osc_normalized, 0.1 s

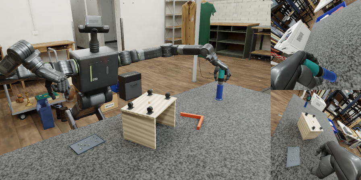R 482 -366 283, 0 0 -100, 49 87 0, 21, tips 15 22 124, 15 72 125, 6 43 74, -10 40 66, -21 39 60. L 561 664 143, 1 2 -100, -82 -57 -2, 39, tips 15 -18 125, 23 -72 125, 6 -73 125, -10 -40 66, -21 -39 59. Base. Camera 1326 -568 600, -77 53 -35, 58 81 -4

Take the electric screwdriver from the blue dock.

[0.000, 0.000, 0.000, 0.000, 0.000, 0.000, 0.56, 0.000, 0.000, 0.000, 0.000, 0.000, 0.000, 0.000, 0.000, 0.000, 0.000, 0.000, 0.000, 0.000, 0.000, 0.000, 0.000, 0.000, 0.000, 0.000, 0.000, 0.000, 0.36, 0.000, -0.014, 0.000, 0.000, 0.010, 0.000, 0.000, 0.010, 0.000, 0.000, 0.000, 0.000, 0.000, 0.000, 0.000, 0.000, 0.000, 0.000]
